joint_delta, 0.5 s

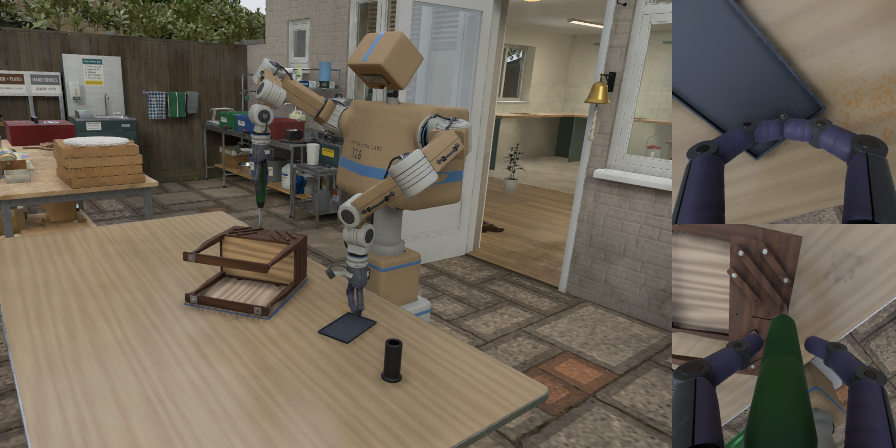R joints 126 22 -118 106 -69 27 -54, 380 -202 299, -1 -2 -100, -70 -71 2, 37, tips 0 -27 146, 0 26 146. L joints 81 28 -124 103 -54 -16 -128, 314 235 21, 0 -1 -100, -34 -94 1, 0, tips 0 7 130, 0 -6 130. Torso joints 549. Base. Camera 1124 1257 654, -56 -78 -28, -82 57 4

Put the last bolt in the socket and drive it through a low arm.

R498500499500501498501489t500506500i500494500 L500500500500500500500501t500489493i500517487 B500500500
